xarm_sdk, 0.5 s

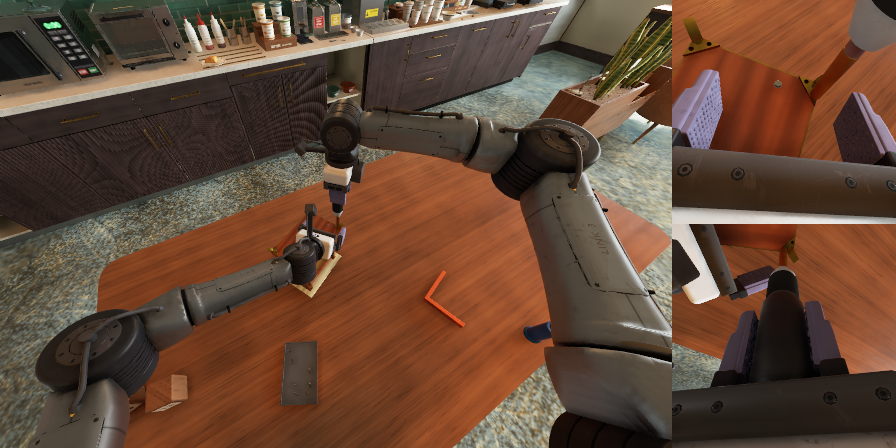R 568 -220 355, 0 1 -100, 73 -69 0, 34. L 575 -177 212, 62 -64 -45, -72 -69 0, 94. Base. Head -27 54. Camera 225 -33 760, 52 -27 -81, -45 -89 0
right.set_servo_cartesian([568.1, -220.1, 354.8, -179.9, -0.4, 46.7])
right.set_gripper_position(311)
left.set_servo_cartesian([575.4, -177.3, 212.3, -179.6, -63.0, -46.7])
left.set_gripper_position(850)
base.move(0.0, 0.0, 0.0)
head.move(-27.0, 53.9)

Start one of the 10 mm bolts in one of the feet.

right.set_servo_cartesian([567.7, -220.0, 369.5, -179.9, -0.6, 46.6])
right.set_gripper_position(0)
left.set_servo_cartesian([575.2, -177.1, 212.2, -179.6, -63.0, -46.8])
base.move(0.1, 0.0, 0.0)
head.move(-27.1, 53.9)
